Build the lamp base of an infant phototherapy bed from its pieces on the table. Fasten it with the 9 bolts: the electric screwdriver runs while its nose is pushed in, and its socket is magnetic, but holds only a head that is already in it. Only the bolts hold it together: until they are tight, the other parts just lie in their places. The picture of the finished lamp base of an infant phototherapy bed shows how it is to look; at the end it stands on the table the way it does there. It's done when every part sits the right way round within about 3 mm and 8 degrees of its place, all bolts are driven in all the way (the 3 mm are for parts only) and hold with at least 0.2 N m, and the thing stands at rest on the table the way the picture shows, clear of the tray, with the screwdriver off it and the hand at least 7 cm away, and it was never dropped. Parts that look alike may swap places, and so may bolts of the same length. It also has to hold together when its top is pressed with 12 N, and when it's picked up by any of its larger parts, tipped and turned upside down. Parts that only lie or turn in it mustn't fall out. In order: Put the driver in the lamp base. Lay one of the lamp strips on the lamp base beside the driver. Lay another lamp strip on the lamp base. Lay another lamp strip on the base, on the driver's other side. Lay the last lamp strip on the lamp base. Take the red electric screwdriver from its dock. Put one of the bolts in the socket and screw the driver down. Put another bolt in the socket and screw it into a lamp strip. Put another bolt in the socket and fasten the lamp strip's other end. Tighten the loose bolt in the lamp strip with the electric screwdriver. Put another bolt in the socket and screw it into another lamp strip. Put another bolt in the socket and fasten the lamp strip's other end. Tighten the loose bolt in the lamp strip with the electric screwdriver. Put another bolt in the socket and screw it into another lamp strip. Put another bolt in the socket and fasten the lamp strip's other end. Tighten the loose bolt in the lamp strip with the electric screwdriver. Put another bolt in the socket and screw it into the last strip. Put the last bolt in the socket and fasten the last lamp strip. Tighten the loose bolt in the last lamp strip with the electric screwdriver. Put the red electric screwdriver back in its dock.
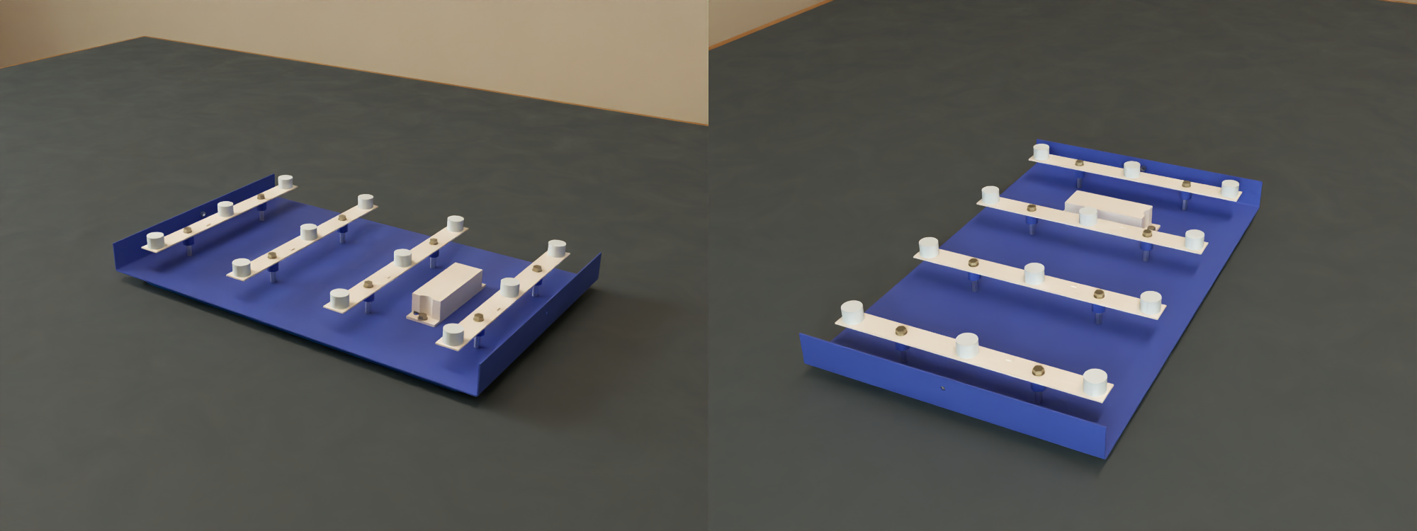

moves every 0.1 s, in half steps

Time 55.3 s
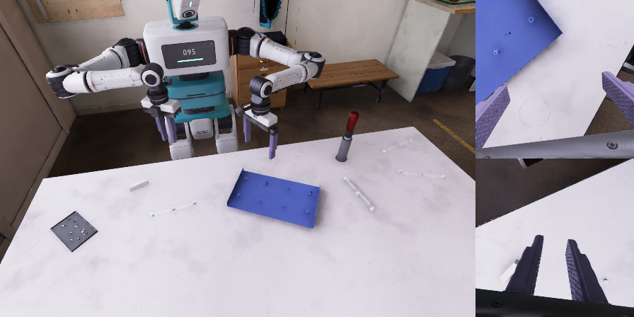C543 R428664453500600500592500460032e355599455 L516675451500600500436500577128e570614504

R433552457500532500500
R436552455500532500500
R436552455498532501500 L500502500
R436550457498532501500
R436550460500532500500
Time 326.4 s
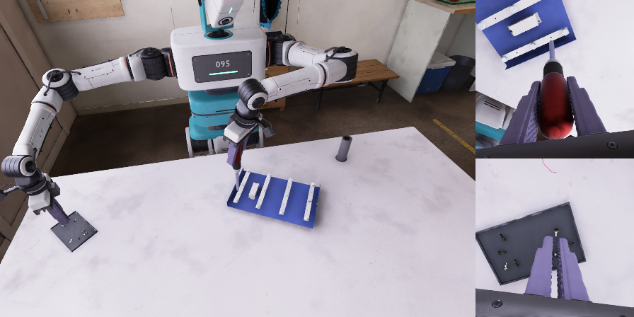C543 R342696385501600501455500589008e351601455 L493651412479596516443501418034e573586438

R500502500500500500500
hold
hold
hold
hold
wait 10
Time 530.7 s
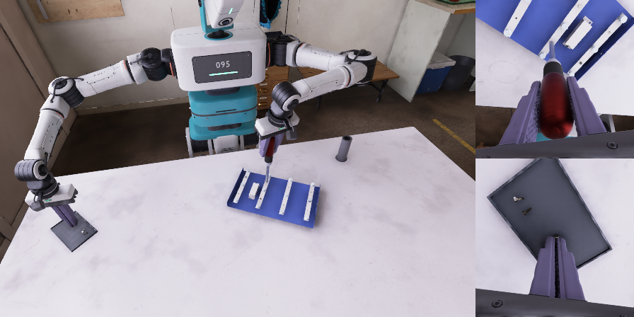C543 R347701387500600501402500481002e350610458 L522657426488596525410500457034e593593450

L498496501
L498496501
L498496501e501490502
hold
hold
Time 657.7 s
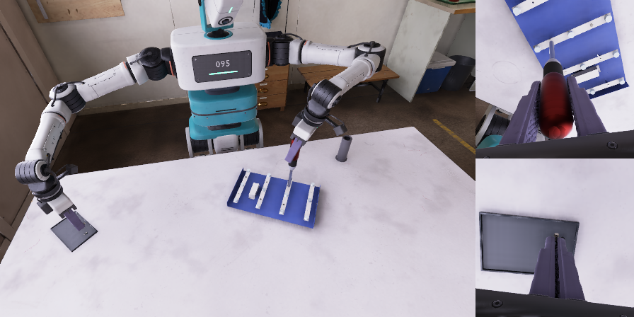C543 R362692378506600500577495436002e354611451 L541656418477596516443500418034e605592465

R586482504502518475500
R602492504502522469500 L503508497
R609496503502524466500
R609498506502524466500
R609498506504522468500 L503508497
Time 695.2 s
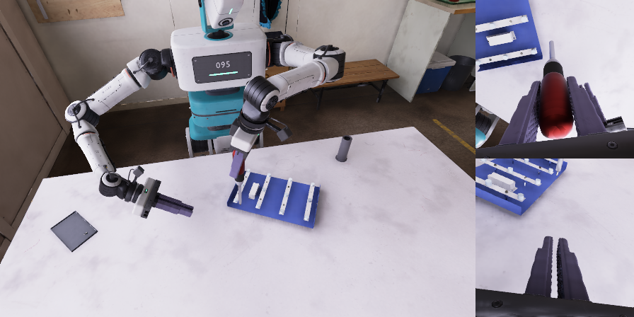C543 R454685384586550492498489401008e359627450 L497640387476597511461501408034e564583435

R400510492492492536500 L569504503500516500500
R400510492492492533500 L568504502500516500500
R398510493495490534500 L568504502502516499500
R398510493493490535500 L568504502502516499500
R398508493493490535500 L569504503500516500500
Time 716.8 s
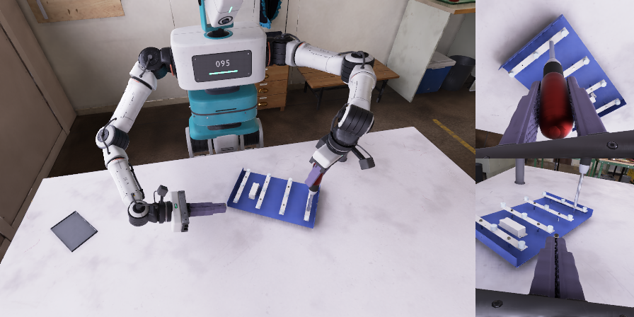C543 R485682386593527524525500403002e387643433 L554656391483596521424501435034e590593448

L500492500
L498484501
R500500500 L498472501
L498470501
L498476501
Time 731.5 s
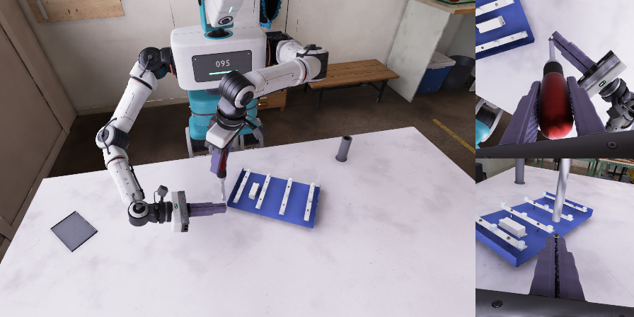C543 R485682386593527524525500403002e387643433 L482635387476596513453501412034e550581432

L500508497
L500512497
L502514499
L503514497
R500498500 L503510497
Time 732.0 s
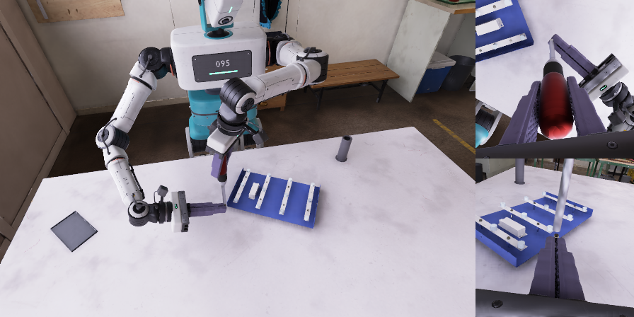C543 R485682386593527524525500403002e387643433 L483638387476596513453501412034e550583432

L502508499
L500506500
L500504500
L500502500
L500502500
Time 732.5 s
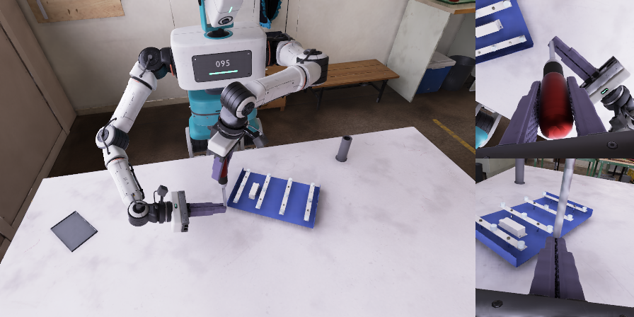C543 R485681386593527524525500403002e387643433 L483641386477596513453501412034e551584431

hold
hold
hold
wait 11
R500498500500500497500
hold
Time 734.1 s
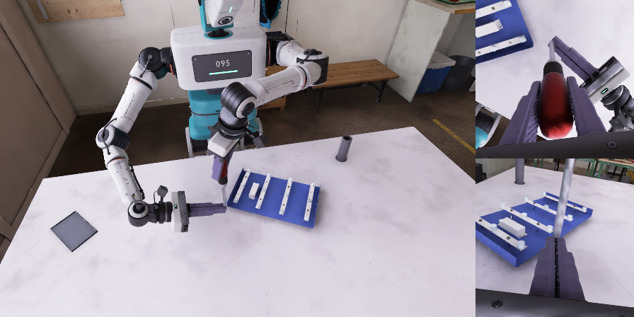C543 R485682386593526524525500403002e387643433 L483641386477596513453501412034e551584431

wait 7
R500500500500500500514
R500500500500500500510
hold
hold
hold
hold
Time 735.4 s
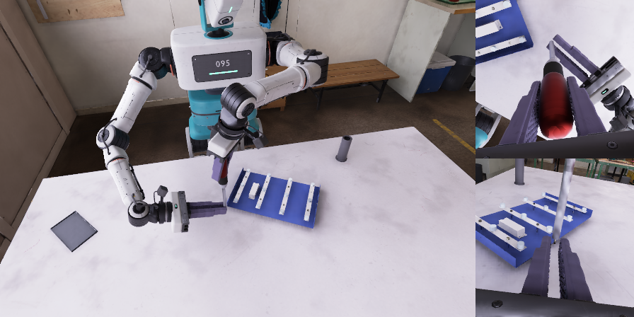C543 R485681386593526524525500403012e387643433 L483641386477596513453501412034e551584431

R498502501 L500494500
R496502501 L501492502
R489500499 L507490505
R482498497 L518490505500502500500
R475494495 L539492511500504500500
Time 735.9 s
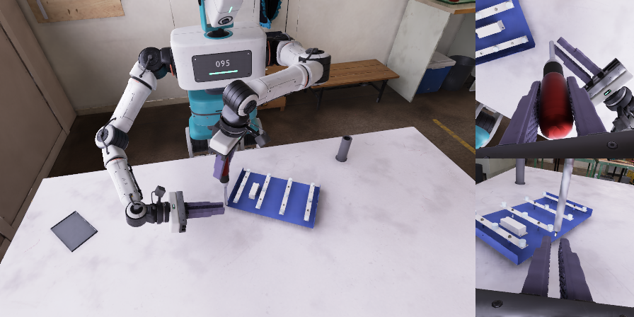C543 R482681385593526524525500403012e386642433 L485640387477596513453501412034e553584432

R472486495 L562496520500508500500e558492515
R471476494 L579500527500512500500
R468470494 L589502529502514499500
R466464495 L596502531502514499500
R465464496 L600504532502514499500
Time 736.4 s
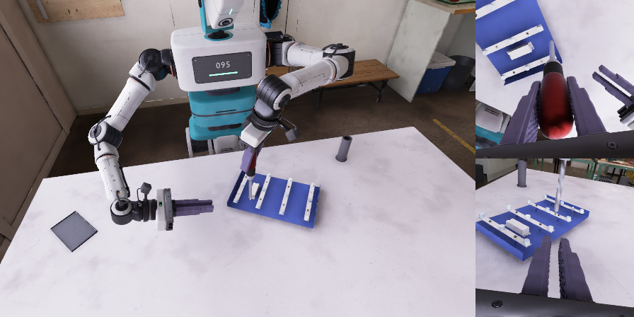C543 R474675384593526524525500403012e381640434 L507640394478596515444501417034e573583438

R466466495 L601506531500514500500
R468468494 L599508528500514500500
R473474494 L597506529502514499500
R482482497 L596506531502514499500
R492488499 L596506531502514499500
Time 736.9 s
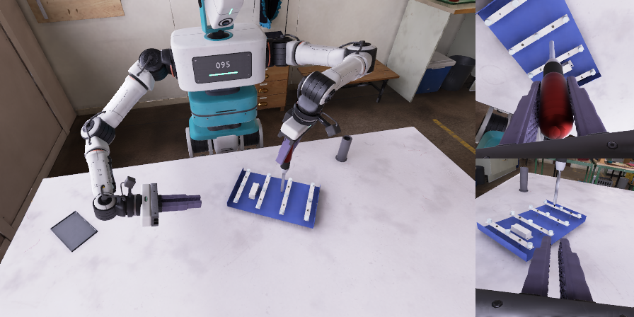C543 R466667382593526524525500403012e376636435 L534643403481596518433500426034e592587451

L597506532502514499500
R500500500 L593508530502512499500
L585510527500512500500e539506545
L567516522500510500500
L546522516502506499500
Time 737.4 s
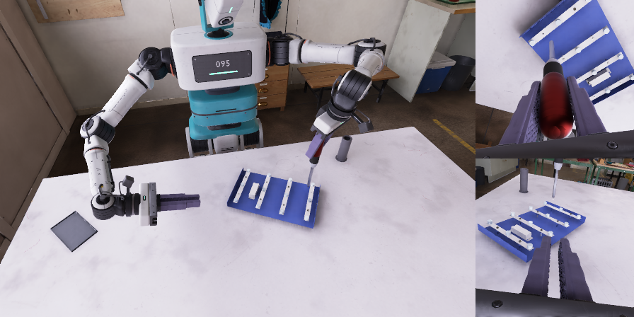C543 R465666382593526524525500403012e376635435 L558646411483596520425500434034e605589464

L524524509502504499500
L507518505
L500512503
hold
hold
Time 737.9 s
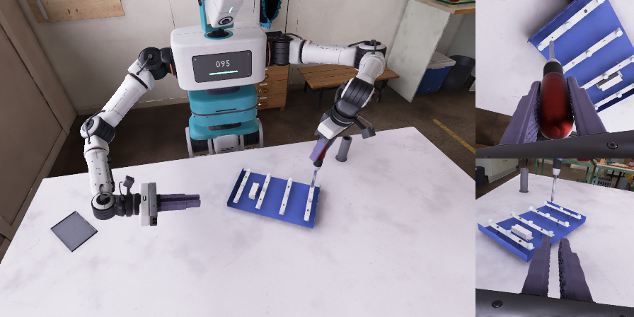C543 R465667382593526524525500403012e376635435 L561651413484596521424501435034e606592466

hold
hold
hold
hold
hold
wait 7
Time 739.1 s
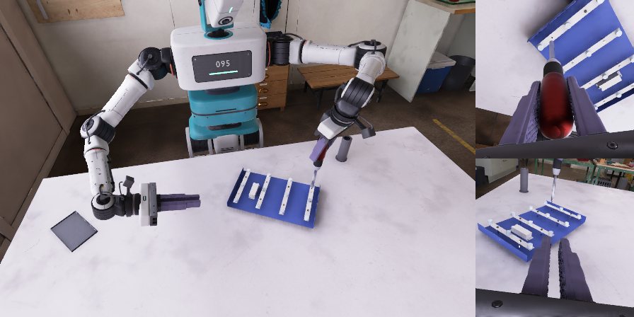C543 R465667382593526524525500403012e376635435 L561651413484596521424501435034e606592466

hold
hold
hold
hold
hold
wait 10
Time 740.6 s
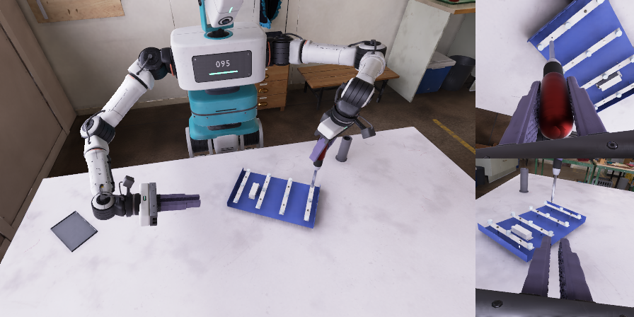C543 R465667382593526524525500403012e376635435 L561651413484596521424501435034e606592466

hold
hold
hold
hold
hold
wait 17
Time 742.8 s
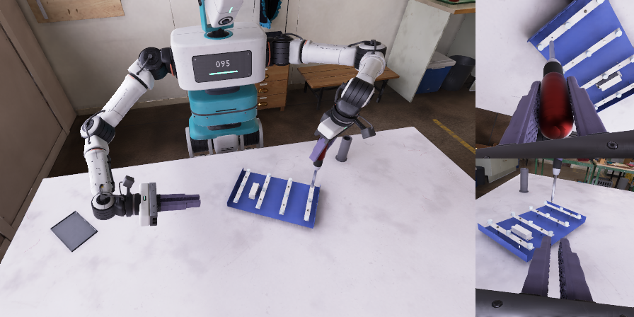C543 R465667382593526524525500403012e376635435 L561651413484596521424501435034e606592466

hold
hold
hold
hold
hold
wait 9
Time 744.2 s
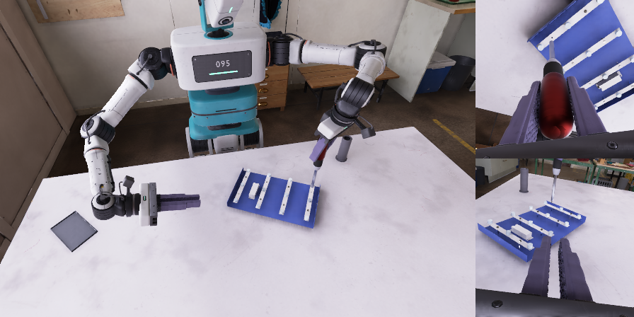C543 R465667382593526524525500403012e376635435 L561651413484596521424501435034e606592466

hold
hold
hold
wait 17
L500500500
L502502499
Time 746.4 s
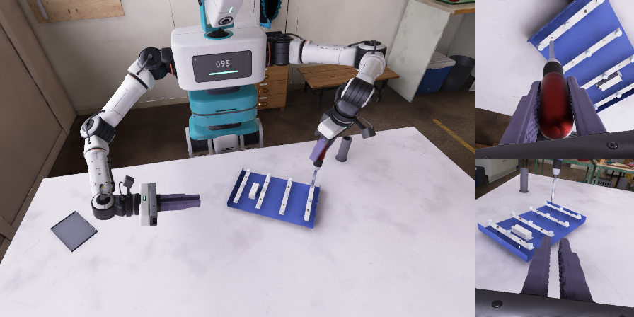C543 R465667382593526524525500403012e376635435 L561651413483596521424501435034e606592466

L500504497
L500508497
L500510497
L500510497
L499508498
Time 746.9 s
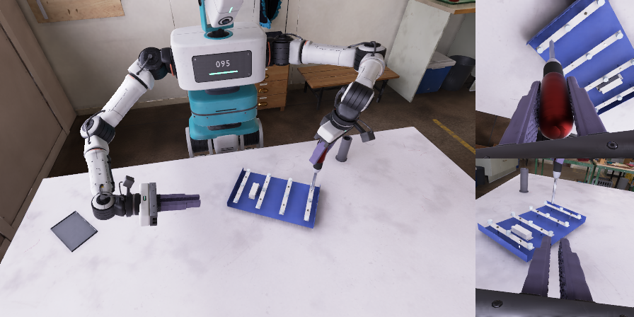C543 R465667382593526524525500403012e376635435 L561654412483596521424501435034e606593465

L499508498
hold
L500500500
hold
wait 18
L500500500
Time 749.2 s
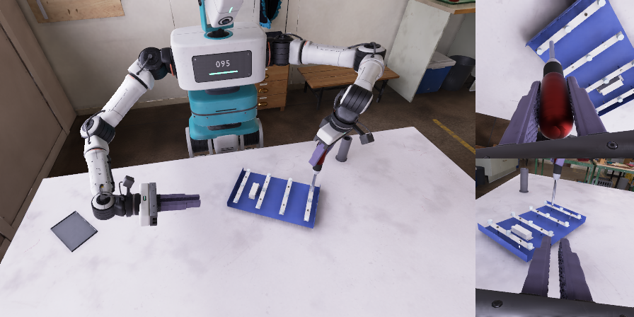C543 R465667382593526524525500403012e376635435 L561655412484596521424501435034e606593465

L500502500
L500502500
L500502500
L500502500
hold
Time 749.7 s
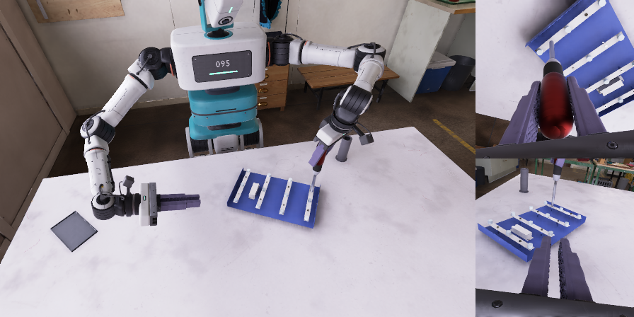C543 R465666382593526524525500403012e376635435 L561656412484596521424501435034e606593465

hold
hold
hold
hold
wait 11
L501502502
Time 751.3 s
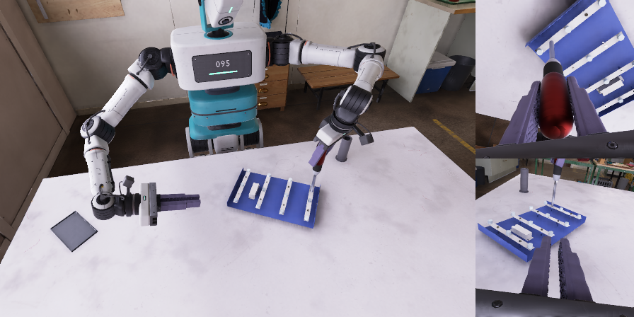C543 R465667382593526524525500403012e376635435 L561656412484596521424501435034e606593465

hold
L501504502
L503504503
hold
hold
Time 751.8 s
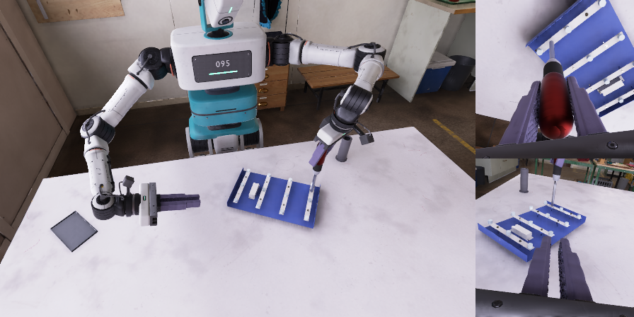C543 R465667382593526524525500403012e376635435 L561656412483596520424500435034e606594466

L503502500
hold
hold
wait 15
L500502500
L500504500
